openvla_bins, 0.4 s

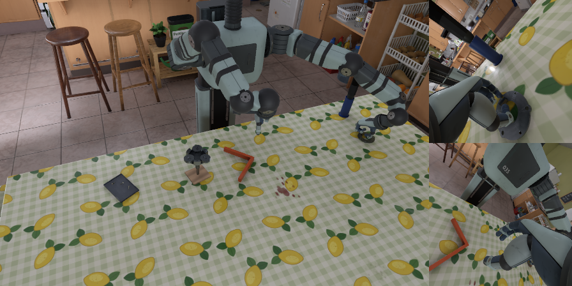R 152 -58 1037, -1 72 69, 21 -68 71, 45, tips 12 10 105, 20 67 105, 6 67 105, -8 34 55. L 654 -37 1347, -3 72 70, 54 60 -59, 9, tips 15 -24 91, 15 -55 91, 5 -37 63, -8 -34 55. Base. Camera 882, 1 -74 -68

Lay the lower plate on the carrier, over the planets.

128 128 128 128 128 128 141 128 128 128 128 128 128 128 128 128 128 128 128 128 129 129 128 128 128 29 128 128 128 128 128 128 128 128 128 128 128 128 128 128 128
